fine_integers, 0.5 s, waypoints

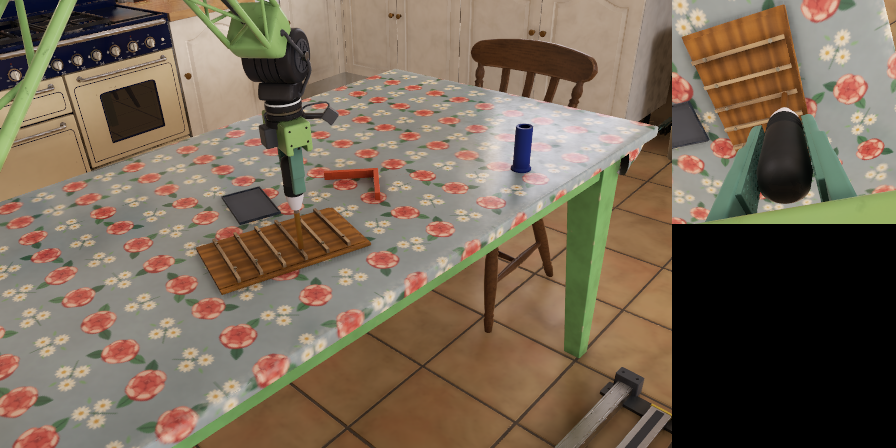R 944 -100 152, 1 -1 -100, -75 -66 0, 36. Base. Camera 28 -458 633, 83 26 -50, 25 -96 -7
94412,-10045,15226,28554,-12972,235,3595,0,0,0

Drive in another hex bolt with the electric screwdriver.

94418,-10041,14829,28539,-12984,232,0,1,-2,-2
